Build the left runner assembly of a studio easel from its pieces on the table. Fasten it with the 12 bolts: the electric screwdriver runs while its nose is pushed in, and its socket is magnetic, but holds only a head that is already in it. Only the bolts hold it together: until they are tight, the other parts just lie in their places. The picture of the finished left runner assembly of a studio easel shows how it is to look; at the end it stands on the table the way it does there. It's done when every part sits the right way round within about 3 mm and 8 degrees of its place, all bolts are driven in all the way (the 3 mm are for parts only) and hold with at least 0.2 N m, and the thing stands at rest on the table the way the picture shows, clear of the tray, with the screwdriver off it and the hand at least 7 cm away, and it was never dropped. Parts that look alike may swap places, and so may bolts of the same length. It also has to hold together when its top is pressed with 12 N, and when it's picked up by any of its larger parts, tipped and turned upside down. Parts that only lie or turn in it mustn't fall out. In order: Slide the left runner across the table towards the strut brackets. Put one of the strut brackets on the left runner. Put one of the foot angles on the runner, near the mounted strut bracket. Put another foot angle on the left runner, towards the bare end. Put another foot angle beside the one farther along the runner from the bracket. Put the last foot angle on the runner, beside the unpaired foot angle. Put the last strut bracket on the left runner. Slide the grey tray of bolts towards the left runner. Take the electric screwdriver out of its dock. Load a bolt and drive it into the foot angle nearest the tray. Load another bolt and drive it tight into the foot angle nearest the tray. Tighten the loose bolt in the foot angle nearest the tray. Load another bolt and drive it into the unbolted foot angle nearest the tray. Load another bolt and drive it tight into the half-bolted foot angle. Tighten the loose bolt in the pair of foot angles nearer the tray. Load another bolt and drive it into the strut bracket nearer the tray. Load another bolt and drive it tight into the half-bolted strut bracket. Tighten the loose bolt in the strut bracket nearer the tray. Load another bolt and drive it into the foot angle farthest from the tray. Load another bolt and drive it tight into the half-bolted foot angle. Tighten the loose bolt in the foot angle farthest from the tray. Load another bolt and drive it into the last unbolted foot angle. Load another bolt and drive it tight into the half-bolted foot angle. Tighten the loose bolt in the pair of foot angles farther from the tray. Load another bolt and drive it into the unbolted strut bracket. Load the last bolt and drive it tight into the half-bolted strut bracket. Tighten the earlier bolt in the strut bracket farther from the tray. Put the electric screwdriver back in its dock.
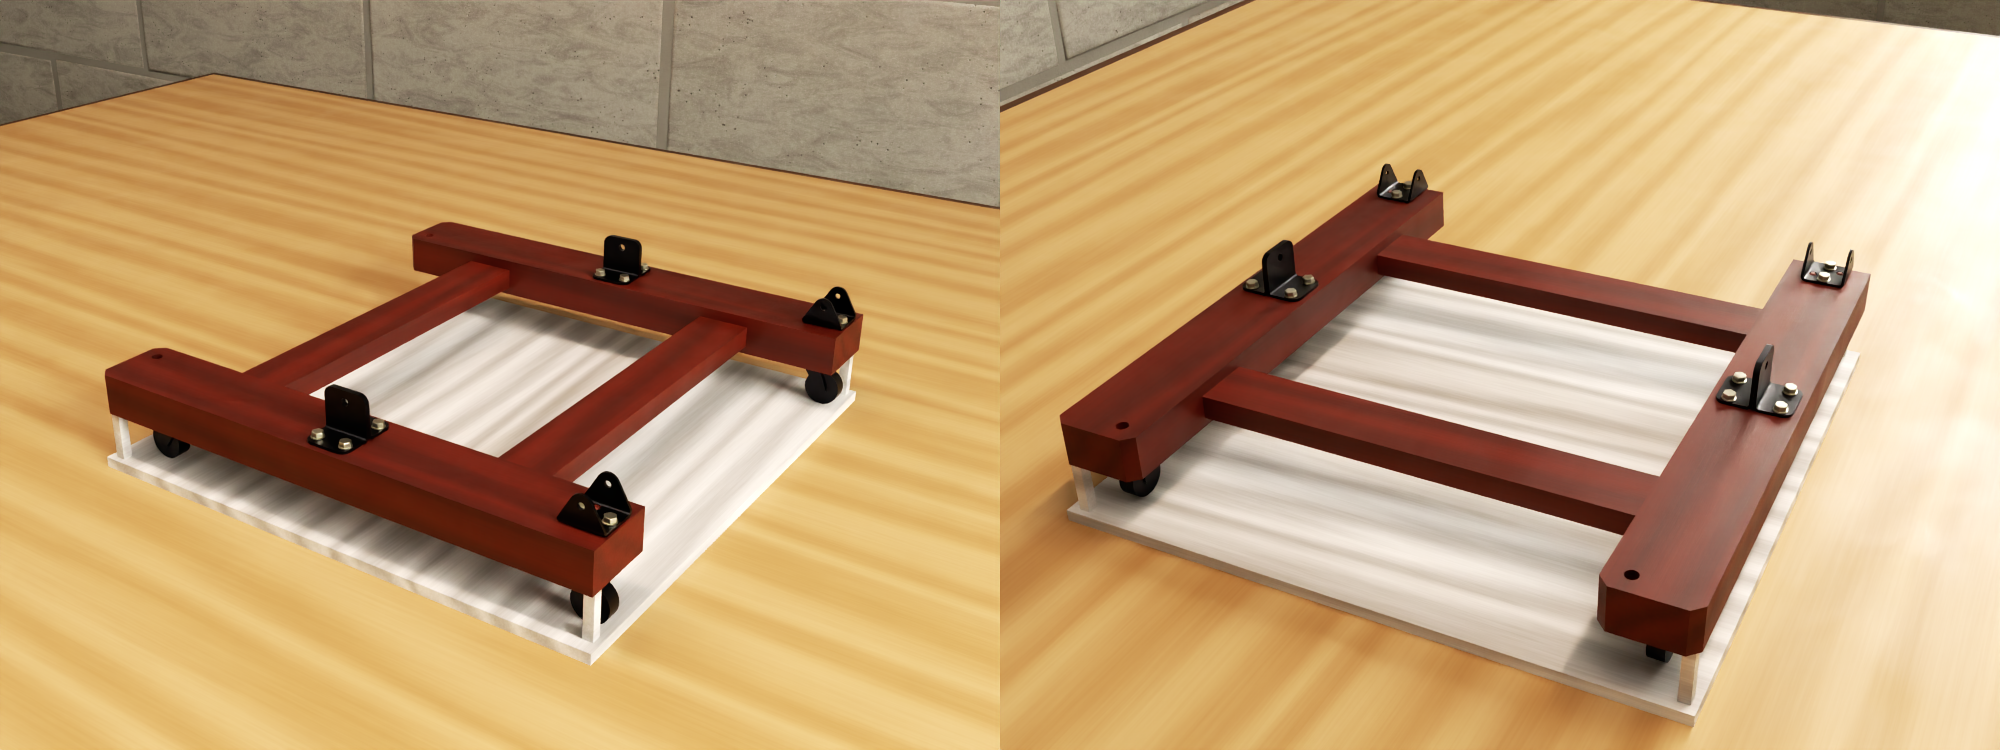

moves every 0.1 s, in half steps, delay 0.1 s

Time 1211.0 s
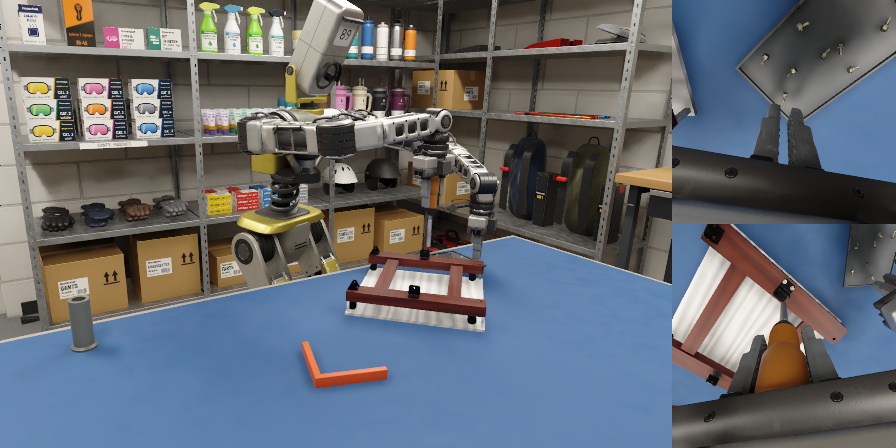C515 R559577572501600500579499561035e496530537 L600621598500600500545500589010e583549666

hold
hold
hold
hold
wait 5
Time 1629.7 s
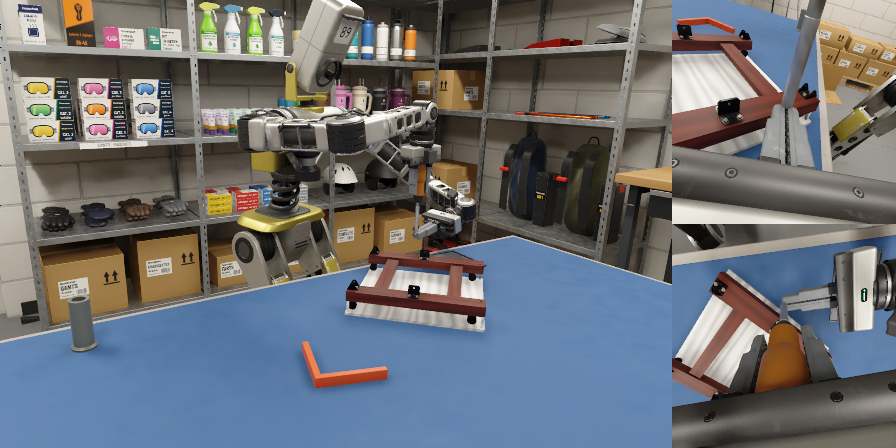C515 R554573593500600501579500561035e502529543 L554604593422522441440500580001e568578690

L500500500500500500500
hold
hold
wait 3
R500494500
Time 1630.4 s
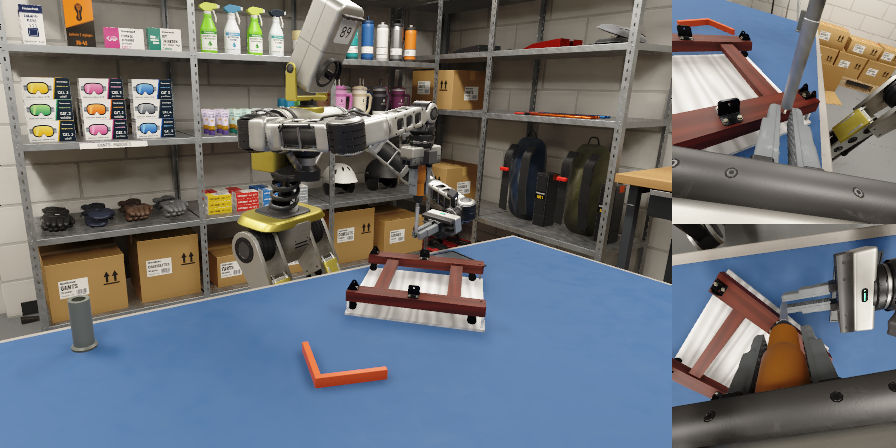C515 R554573593500600501579500561035e502529543 L554603593422522441440500580009e568578690

R500490500
R498484501
R498482501
R500480500
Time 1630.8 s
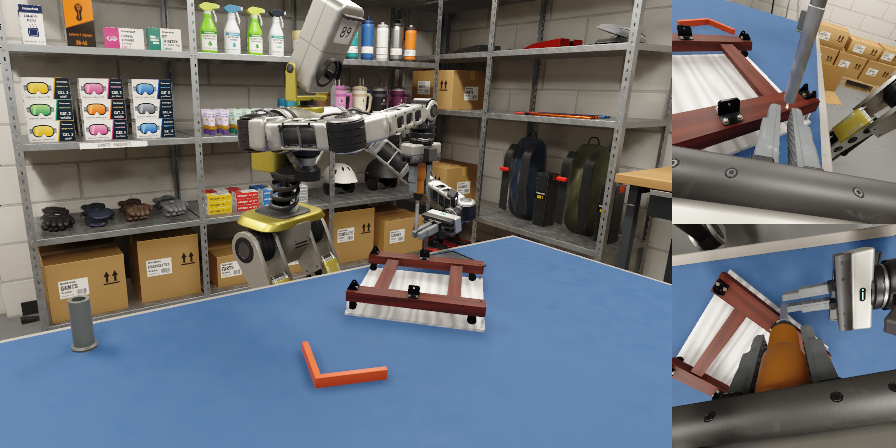C515 R554571593500600501579500561035e502528543 L554604593422522441440500580009e568578690

R502482499
R500488500
R500494500
hold
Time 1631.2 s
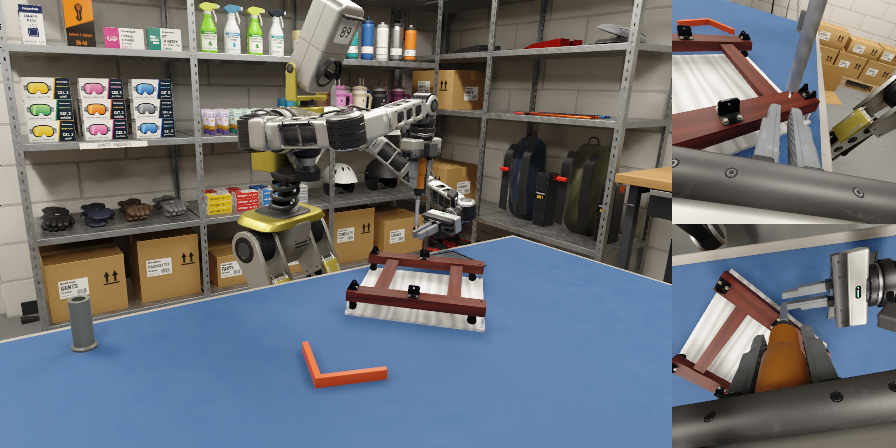C515 R554568593500600501579500561035e502527544 L554604593422522441440500580009e568578690

hold
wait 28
R499498498
R493498492 L505498506
R488500484 L513496512502500499504
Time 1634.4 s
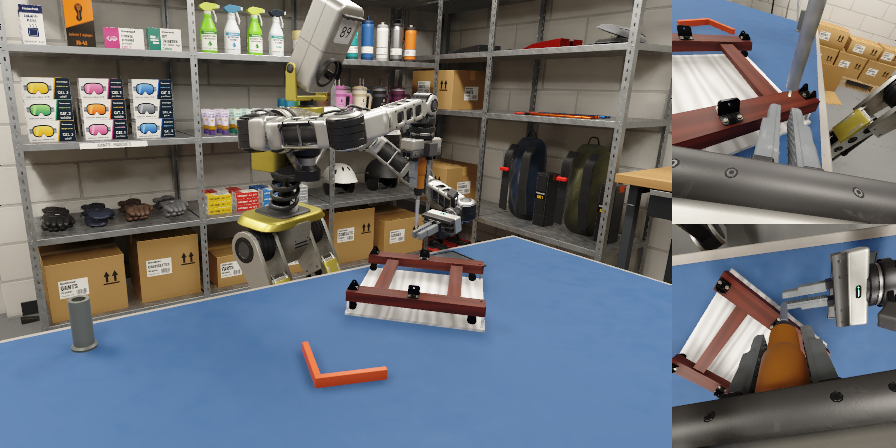C515 R554568592500600501579500561035e502527543 L554604593422522441440500580009e568578690

R478502466 L524494524508500491500
R468504448e459488456 L534490539514500483507
R459504435 L539488557522500470500e521446545
R455504427 L541486568531500460506
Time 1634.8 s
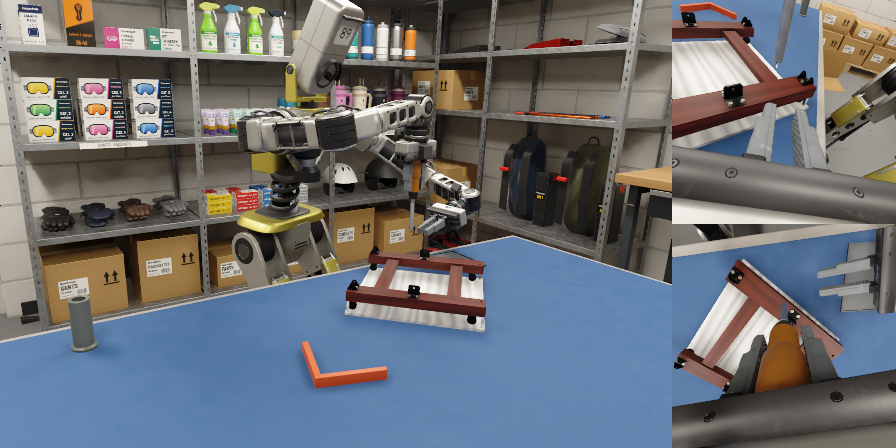C515 R548569584500600501579499561035e496526537 L560602600425534443439500580018e570575695

R453504424 L544484575536500453500
R451506423 L546484580539500450506
R451504423 L547480581540500449500
R450504421 L547480581540500449506
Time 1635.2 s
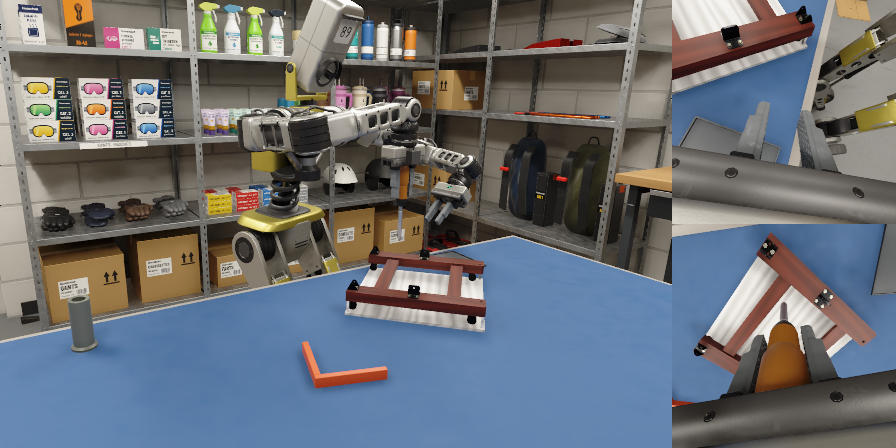C515 R537570567500600501579499561035e482527525 L570598617445572458439500579030e574558706

R449504420 L550482581542500450500
R449504420 L550482581542500450504
R452506420 L547482576539502453500
R452508420 L541482568533502458500
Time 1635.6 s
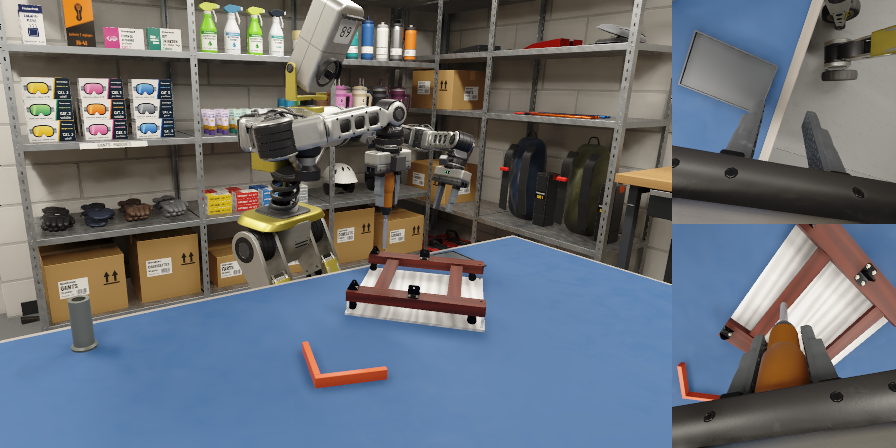C515 R526572549500600501579499561035e464529517 L581594635479596484439500579040e574548713

R450506419 L529486549525500470500
R449504417 L518492530515500481500
R450508421e429498495 L510496515508502491500
R454512429 L504498505503500497505
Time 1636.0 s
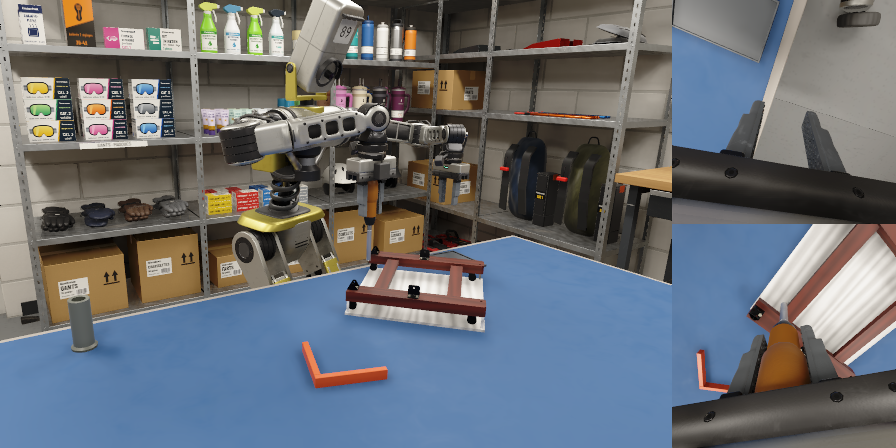C515 R514573531500600501579499561035e447531514 L587591644499600499439500579040e573544715

R464512444
R473512460 L500502500500500500497
R485508476
R494506490
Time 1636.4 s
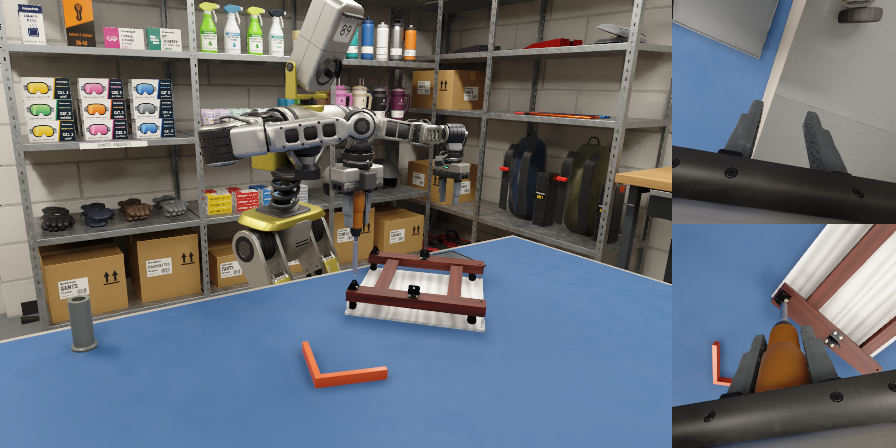C515 R507576520500600501579500561035e436532514 L588591645500600500439500579042e573543715

R500504497
hold
hold
hold
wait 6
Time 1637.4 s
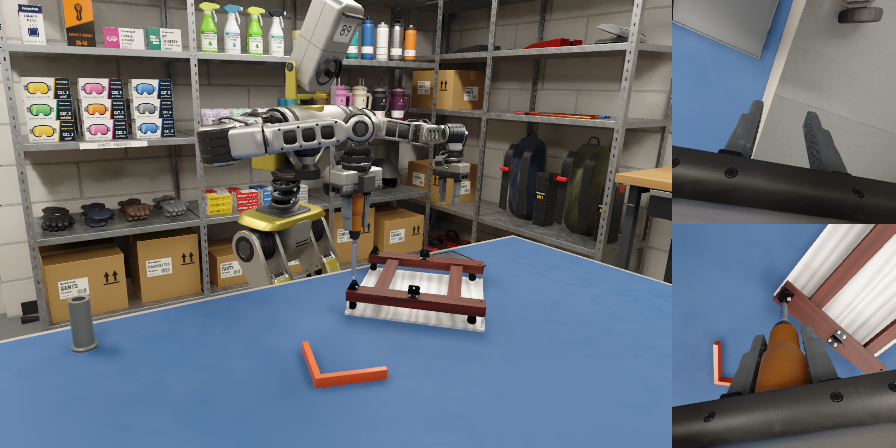C515 R507577519500600501579500561035e435532514 L587591645500600500439500579042e573543715

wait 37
R498500501
R494502508
R491506511
R492514509
R494520508
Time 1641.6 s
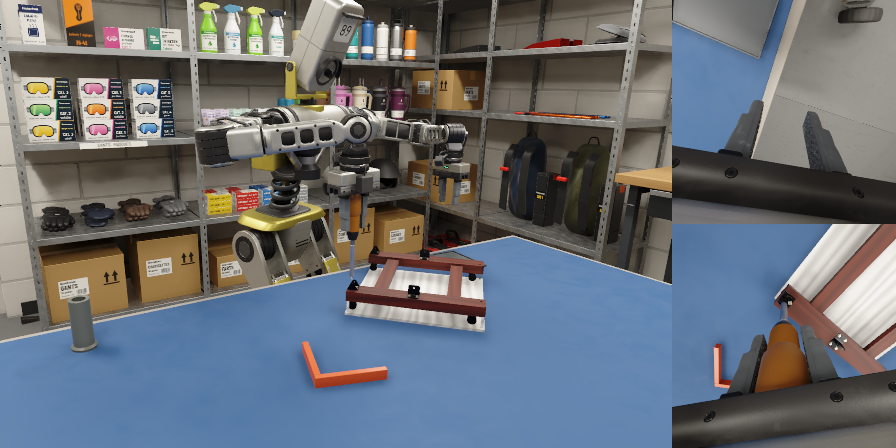C515 R505579520500600500579500561035e434532514 L587591645500600500439500579042e573543715

R495522504
R498520501
R500514500
R500508500
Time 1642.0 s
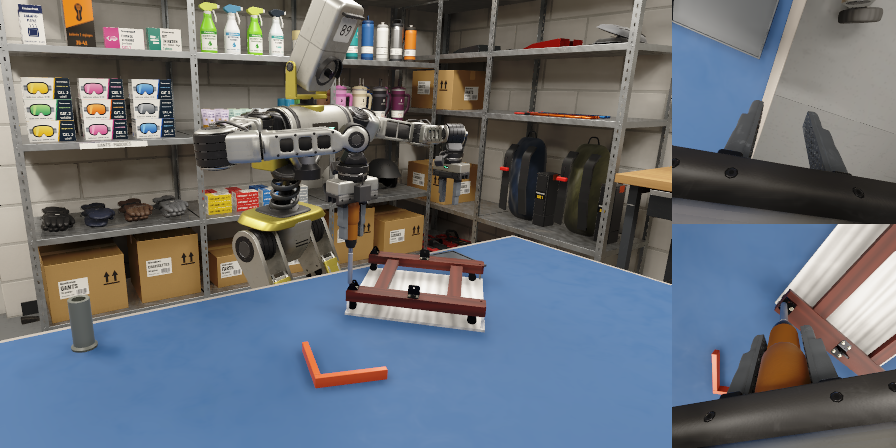C515 R505584521500600501579500561035e433534514 L587591645500600500439500579042e573543715

R500506500
R500506500
R500504500
R500504500
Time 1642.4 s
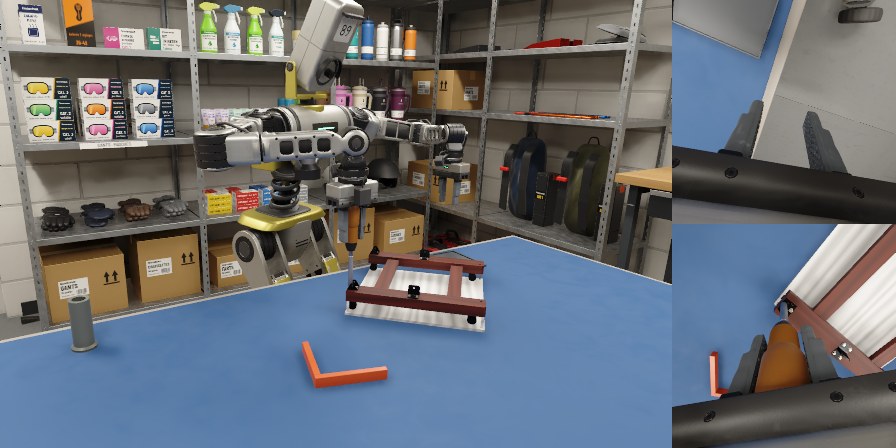C515 R505585521500600501579499561035e433534514 L587591645500600500439500579042e573543715

hold
R500506500
R500508500
R500508500
R500508500
hold
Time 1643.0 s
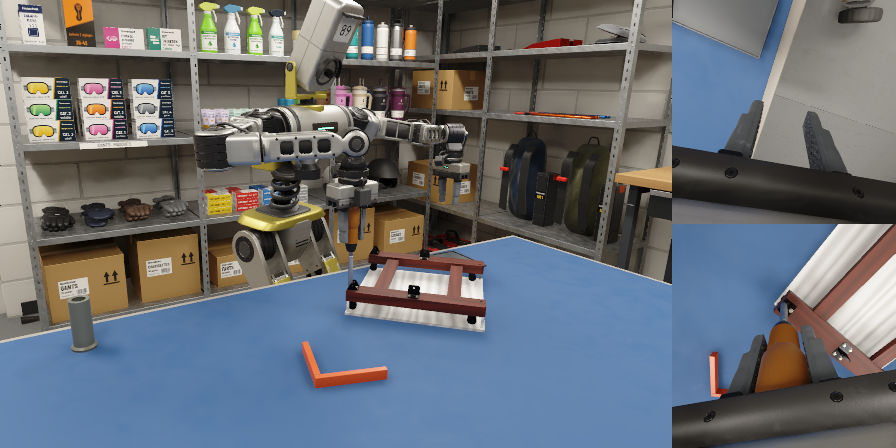C515 R505585521500600501579500561035e433535514 L587591645500600500439500579042e573543715

hold
hold
hold
hold
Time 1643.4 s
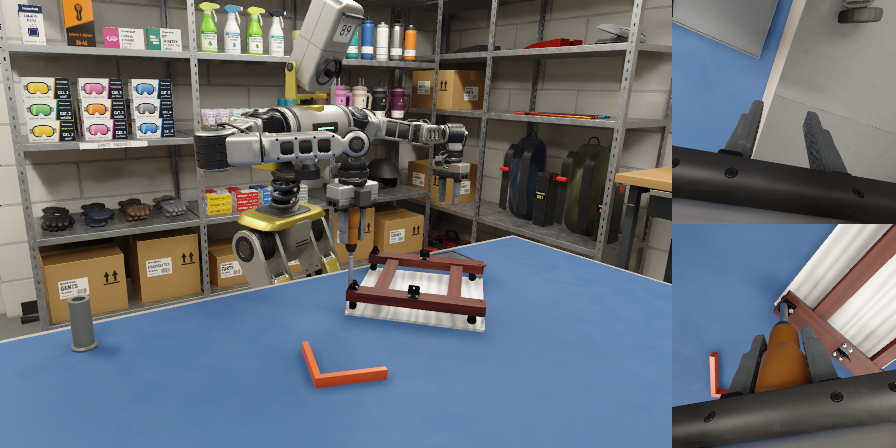C515 R505586521500600501579500561035e433535514 L587591645500600500439500579042e573543715

hold
hold
hold
hold
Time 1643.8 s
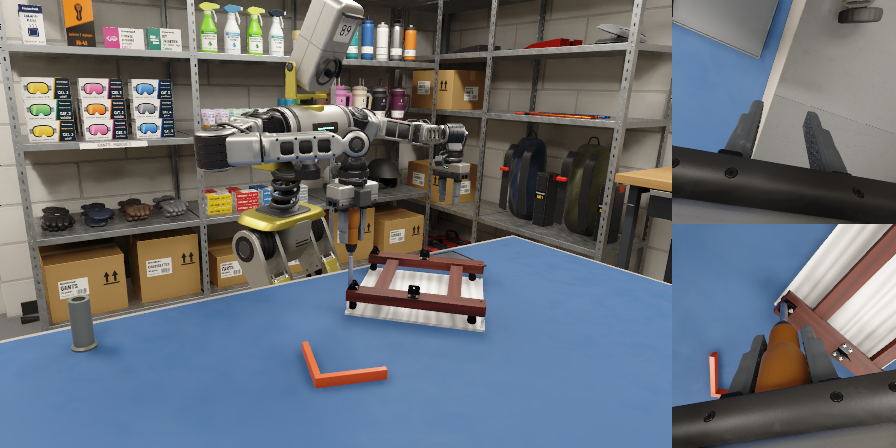C515 R505586521500600501579500561035e433535514 L587591645500600500439500579042e573543715

R500508500
R500510500
hold
R500510500
